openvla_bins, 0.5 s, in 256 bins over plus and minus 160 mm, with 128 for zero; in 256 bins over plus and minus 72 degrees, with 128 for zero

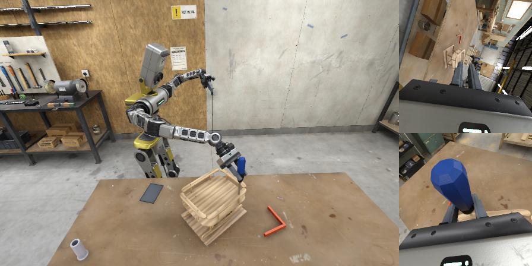R 194 194 871, 59 79 -19, -71 38 -59, 32. L 95 -336 1455, 38 77 -51, 13 -59 -80, 13. Base. Camera 944, -4 -86 -51

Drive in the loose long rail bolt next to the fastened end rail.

129 128 128 128 128 128 51 128 128 128 128 128 128 30 128 128 128
